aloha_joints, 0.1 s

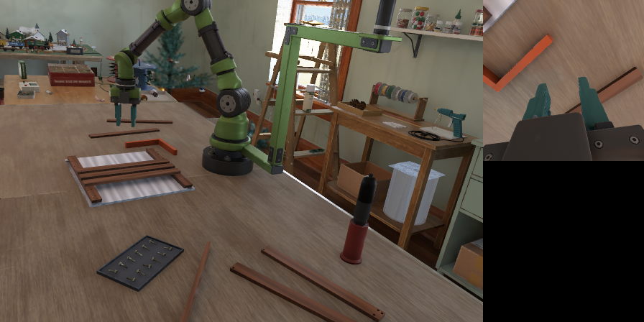R joints 53 24 5 110 -17 54 -129, 260 -295 74, 0 1 -100, 92 -38 0, 40. Camera 584 1042 476, -49 -80 -36, -87 48 11
[0.922, 0.419, 0.083, 1.924, -0.289, 0.936, -2.243, 0.42]

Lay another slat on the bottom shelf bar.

[0.916, 0.431, -0.080, 1.902, -0.197, 0.946, -2.132, 0.42]
